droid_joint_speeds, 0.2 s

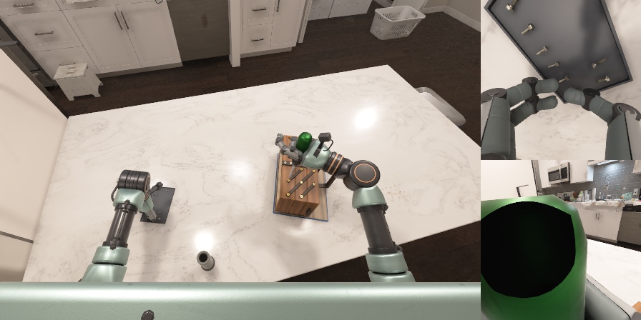R joints -5 16 110 93 -52 20, 519 -110 316, 57 82 -2, 82 -57 -3, 0, tips 0 6 137, 12 -31 60, -12 -31 61. L joints -2 11 94 -1 -93 49, 402 355 20, -2 22 -98, -66 -73 -15, 6, tips 0 12 130, 12 -11 131, -12 -11 131. Torso joints 796. Base. Head 0 56. Camera 124 0 785, 56 0 -83, 0 -100 0

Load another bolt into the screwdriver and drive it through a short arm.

[0.00, -0.01, -0.02, 0.00, 0.00, -0.02, 1.00, 0.000, 0.000, 0.000, 0.000, 0.000, 0.000, 0.000, 0.000, 0.000, 0.00, 0.00, 0.00, 0.00, 0.00, 0.00, 0.95, 0.000, 0.000, 0.000, 0.000, 0.000, 0.000, 0.000, 0.000, 0.000, 0.000, 0.000, 0.000, 0.00, 0.00, 0.00]
